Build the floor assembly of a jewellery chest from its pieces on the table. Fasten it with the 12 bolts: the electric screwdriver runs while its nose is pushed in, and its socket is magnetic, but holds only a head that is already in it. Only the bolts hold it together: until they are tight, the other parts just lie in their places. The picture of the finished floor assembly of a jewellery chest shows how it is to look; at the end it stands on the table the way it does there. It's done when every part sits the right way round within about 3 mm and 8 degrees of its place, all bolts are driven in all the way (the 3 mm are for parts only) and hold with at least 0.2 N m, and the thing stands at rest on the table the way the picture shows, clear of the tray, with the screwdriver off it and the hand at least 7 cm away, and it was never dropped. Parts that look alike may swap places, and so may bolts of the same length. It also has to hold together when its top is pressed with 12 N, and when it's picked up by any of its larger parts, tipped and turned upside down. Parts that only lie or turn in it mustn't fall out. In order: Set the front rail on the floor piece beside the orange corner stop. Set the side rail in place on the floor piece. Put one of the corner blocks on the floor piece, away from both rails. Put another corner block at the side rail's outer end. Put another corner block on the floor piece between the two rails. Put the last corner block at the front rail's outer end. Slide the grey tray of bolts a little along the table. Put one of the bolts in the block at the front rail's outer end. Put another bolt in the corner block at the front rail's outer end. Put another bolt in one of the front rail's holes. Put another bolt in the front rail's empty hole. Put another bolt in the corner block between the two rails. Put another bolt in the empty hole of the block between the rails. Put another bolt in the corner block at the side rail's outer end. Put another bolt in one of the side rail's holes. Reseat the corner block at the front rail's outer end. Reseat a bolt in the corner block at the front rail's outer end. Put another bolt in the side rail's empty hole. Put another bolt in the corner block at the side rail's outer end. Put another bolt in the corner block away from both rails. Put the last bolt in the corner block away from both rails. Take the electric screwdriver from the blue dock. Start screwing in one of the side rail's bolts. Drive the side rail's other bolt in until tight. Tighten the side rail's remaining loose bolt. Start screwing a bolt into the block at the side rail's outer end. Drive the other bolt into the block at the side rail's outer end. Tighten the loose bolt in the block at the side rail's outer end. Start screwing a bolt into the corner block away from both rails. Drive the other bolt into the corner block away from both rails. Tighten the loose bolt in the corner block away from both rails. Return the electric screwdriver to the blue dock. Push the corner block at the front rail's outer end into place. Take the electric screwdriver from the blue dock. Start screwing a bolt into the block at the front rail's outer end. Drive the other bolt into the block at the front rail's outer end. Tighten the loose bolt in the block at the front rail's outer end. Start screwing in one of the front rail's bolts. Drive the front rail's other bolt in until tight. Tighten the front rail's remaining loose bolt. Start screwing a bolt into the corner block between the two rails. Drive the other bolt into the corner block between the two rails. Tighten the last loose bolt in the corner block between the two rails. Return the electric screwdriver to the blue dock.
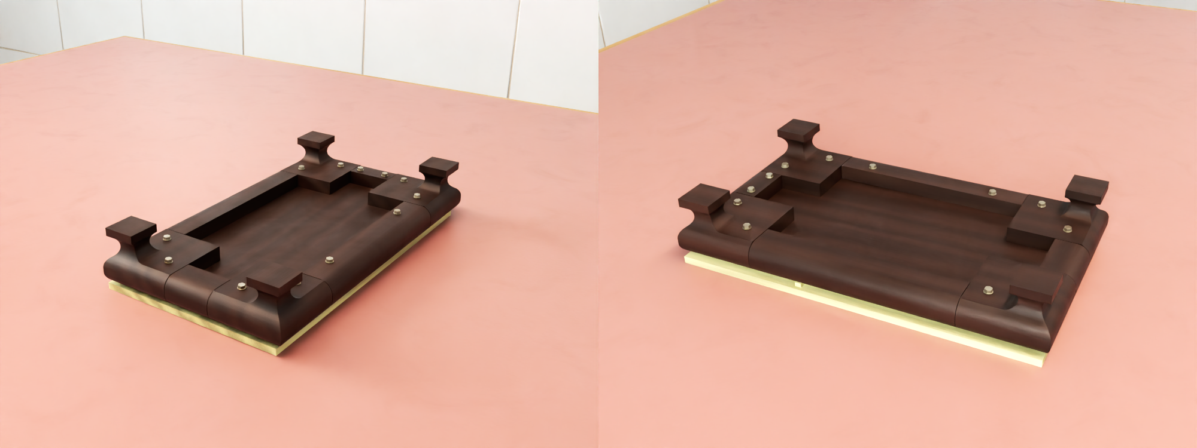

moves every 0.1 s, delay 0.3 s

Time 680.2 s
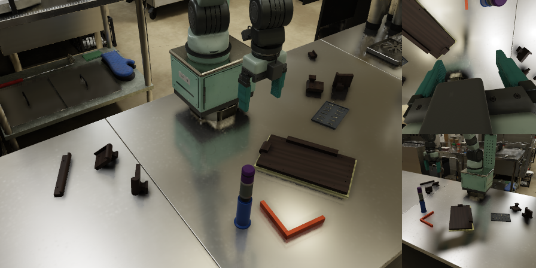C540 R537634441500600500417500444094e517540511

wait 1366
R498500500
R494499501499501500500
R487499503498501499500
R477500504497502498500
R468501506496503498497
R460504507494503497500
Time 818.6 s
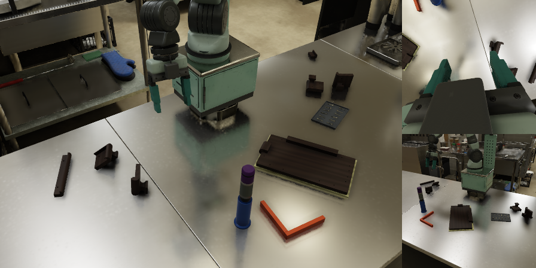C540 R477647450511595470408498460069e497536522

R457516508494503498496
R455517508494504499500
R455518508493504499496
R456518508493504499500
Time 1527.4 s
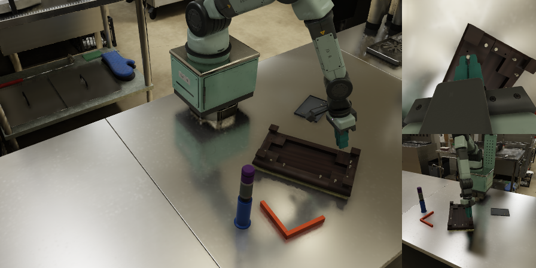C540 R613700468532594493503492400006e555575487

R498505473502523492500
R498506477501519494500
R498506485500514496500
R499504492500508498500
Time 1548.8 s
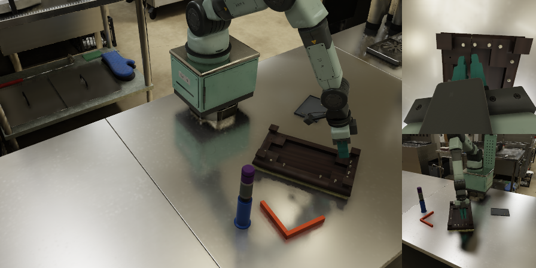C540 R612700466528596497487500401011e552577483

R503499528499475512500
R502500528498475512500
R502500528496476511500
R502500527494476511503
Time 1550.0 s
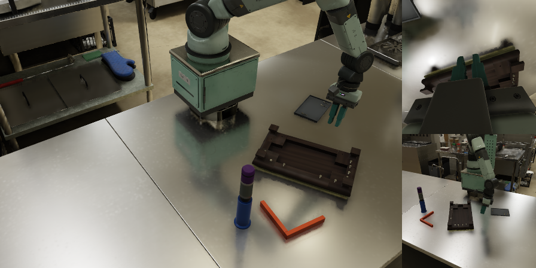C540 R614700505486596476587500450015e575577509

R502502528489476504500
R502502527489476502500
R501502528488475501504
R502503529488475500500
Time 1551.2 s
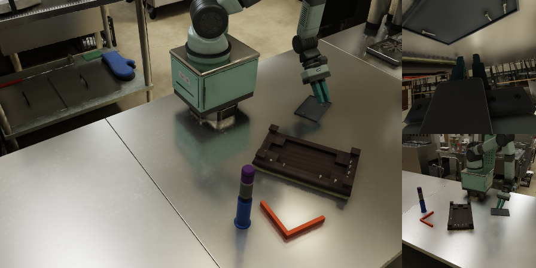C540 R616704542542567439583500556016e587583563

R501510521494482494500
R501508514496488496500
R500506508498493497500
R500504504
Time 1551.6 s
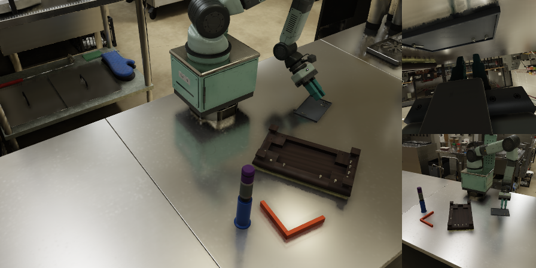C540 R616708551563557448564500577016e588593576

hold
hold
hold
hold
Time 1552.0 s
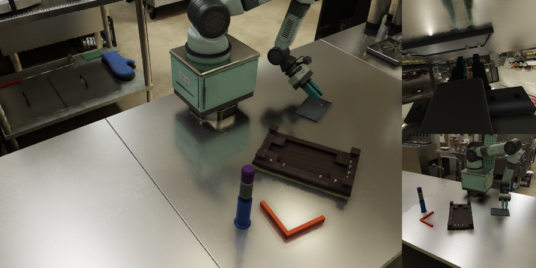C540 R616710553568554451559500581016e588597579

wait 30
R500500500500500500503
R502503498
R504506496500500500494
R506507495
R508508494500501500500
R507507494
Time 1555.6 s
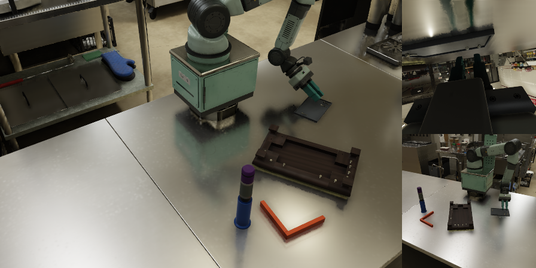C540 R617711552568555451559500581012e589598578

R505506495
R503504497
R502503499
hold
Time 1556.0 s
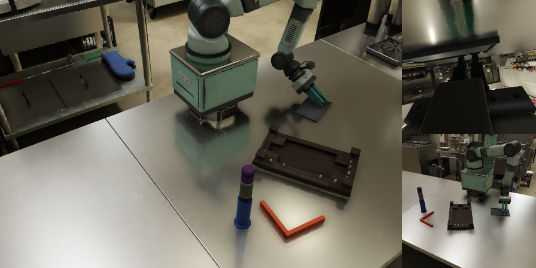C540 R620714550567554450560500580012e590601576

hold
R500500500500500500488
hold
hold
hold
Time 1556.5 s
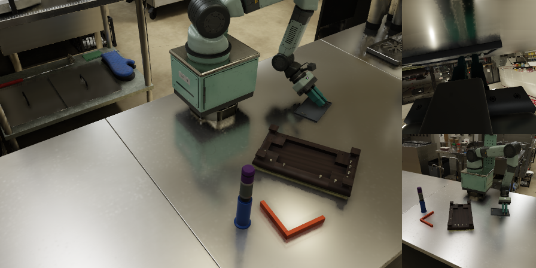C540 R620715550567554450559500580012e591602576

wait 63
R500497499
R500492498501502501500
R500487495502506502500
R499484491503511504500
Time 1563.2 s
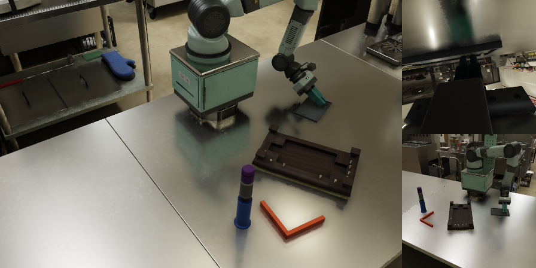C540 R620715550567554450560500580006e590601576

R499485485506517506500
R498486481508521507500
R498489479510524507500
R498492478511525507500
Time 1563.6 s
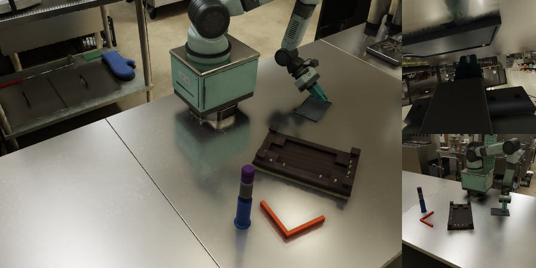C540 R620708545555561443572499570006e589591571

R498494478511525506500
R498494477512525505500
R498495478512525504500
R498496478512526502500
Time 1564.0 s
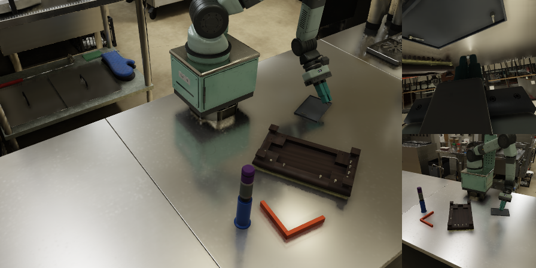C540 R619704536526574439592499539006e587582558

R498497478513525501500
R497497478513525500500
R497497478512525499500
R497497477512525498500
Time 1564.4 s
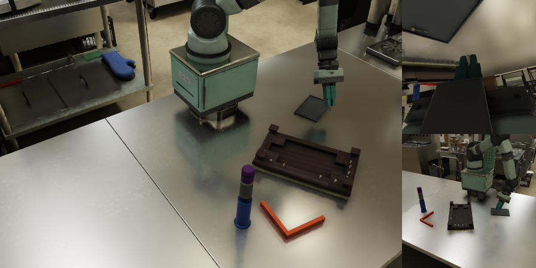C540 R619702528504585447600499506006e586578541

R497497477512525496500
R498498478511524495500
R498498477511525494500
R498499479511525493500e482500462
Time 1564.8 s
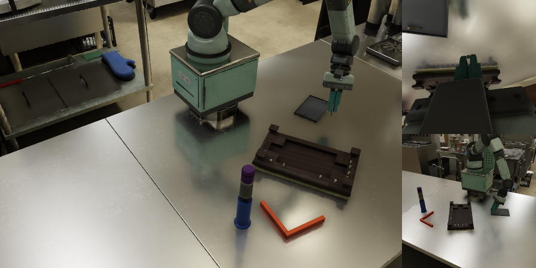C540 R618701518489593465595500468006e582577523

R498499478510525492500
R497499478509525491500
R498500478508525490500
R498500478507525490500
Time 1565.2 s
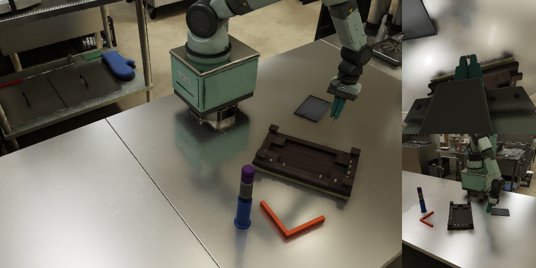C540 R617700507490599489573500431006e575577507

R497500478506524489500
R497500478504525488500
R498500478503525488500
R498500479503524488500
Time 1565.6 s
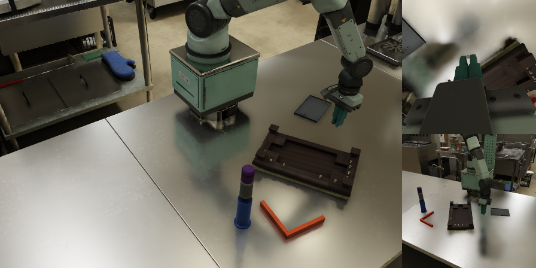C540 R616700497504600501541500409006e566575497

R497501477502525488500
R497502478500525488500
R497503478499525487500
R498504478498524488500
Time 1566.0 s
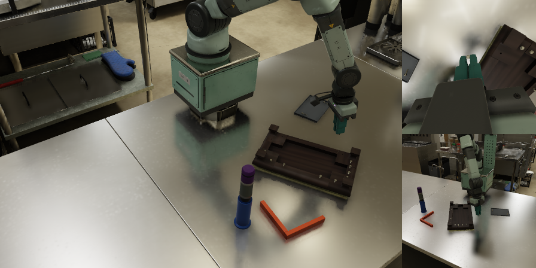C540 R615700488520598502509500400006e561573493

R498505480497522490500
R498506484497518491500
R498505489497512494500
R499504494498507497500
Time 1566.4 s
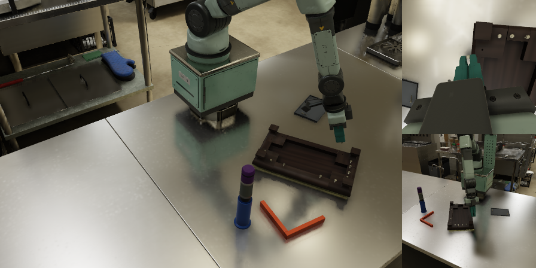C540 R615702479536593490472500404006e564573497

R500503497
hold
R500500500500500500500
hold
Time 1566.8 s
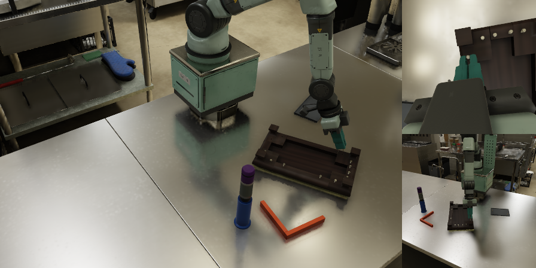C540 R614704474541589481457500410006e568574500

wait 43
R500501500
hold
R500503499
R500504499
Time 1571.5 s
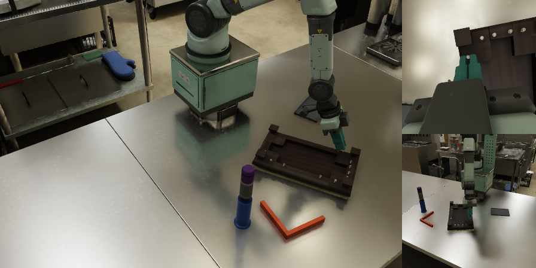C540 R614704474541589481457500410006e568574500

R500504500500499500500
R500503500500498500500
R500503500500498500500
R500502500500498500500
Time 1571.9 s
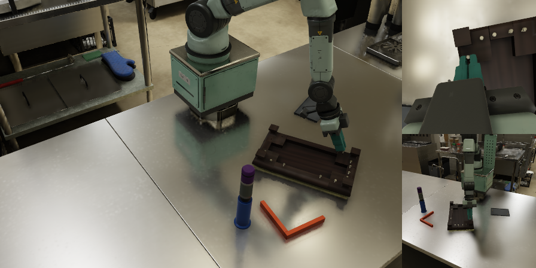C540 R614705474541589481457500410006e568576500

R501502500500497500500
R501502500500497500500
R500502500500498500500
hold
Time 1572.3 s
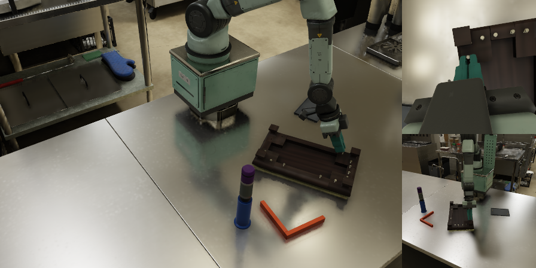C540 R614707474542589483461500408006e568577498

R500500499500499500500
hold
R500500500
hold
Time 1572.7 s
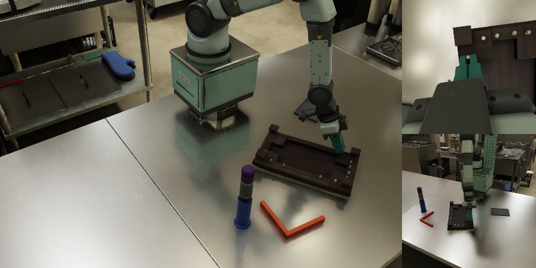C540 R614707474542589483463500407006e567577497

hold
hold
R500501500
R499501500
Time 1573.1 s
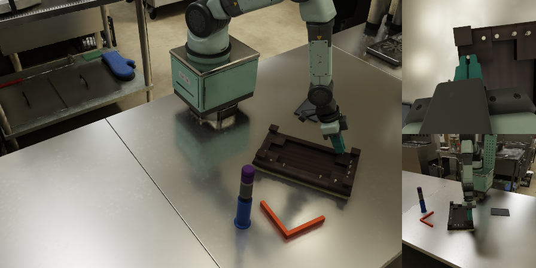C540 R614707474542589483463500407006e567577497

R499502500
hold
R500502500
hold
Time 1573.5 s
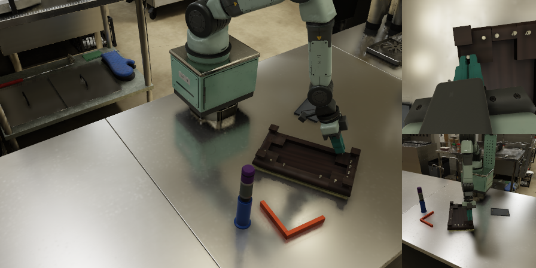C540 R614707474542589483463500407006e567577496

hold
R500500500500500500515
R500500500500500500505
hold
hold
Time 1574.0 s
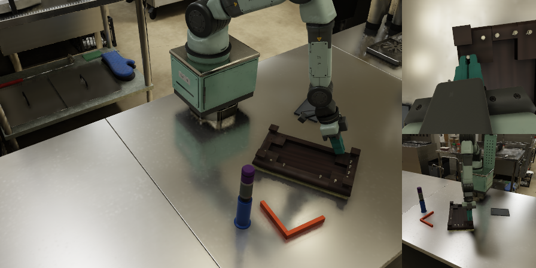C540 R614708474542589483463500407006e568578496

hold
hold
hold
hold
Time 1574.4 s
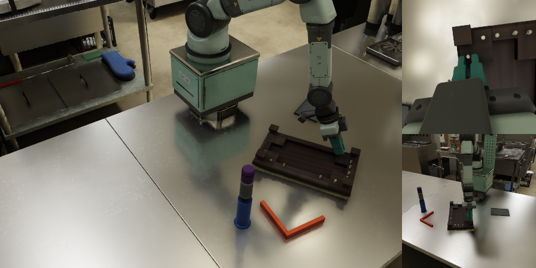C540 R614708474542589483463500407011e568578496

hold
hold
hold
hold
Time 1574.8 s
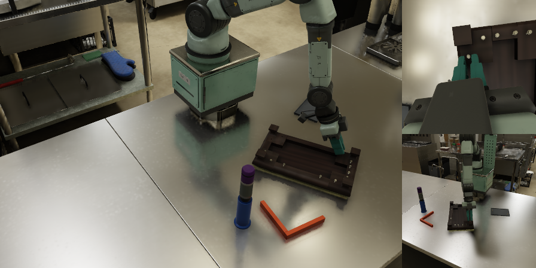C540 R614708474542589483463500407011e568578496

hold
hold
hold
hold
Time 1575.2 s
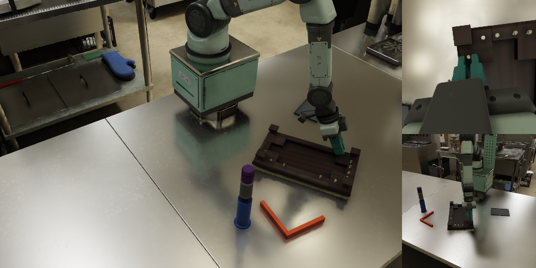C540 R614708474542589483463500407011e568578496

hold
hold
hold
hold
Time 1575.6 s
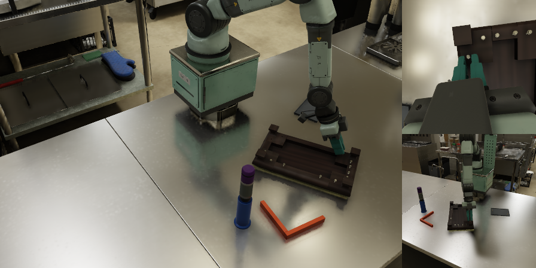C540 R614708474542589483463500407011e568578496

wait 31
R500498500
R499494501
R498490504501496502500
R497487507501492504500
R496487512502487507500
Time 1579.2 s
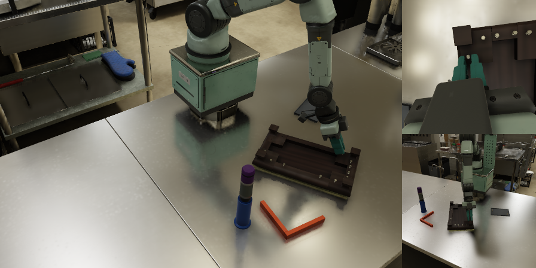C540 R614706474542589484464500407011e567577497

R495489516502482509500
R495492518502478511500
R495495519502476512504
R495497519500476513500
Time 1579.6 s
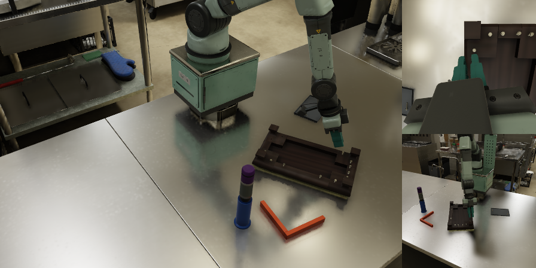C540 R612702479536593493482499402011e560572494

R495498520499476513500
R496499521498476513500
R495500520497476512500
R495500521496476512500
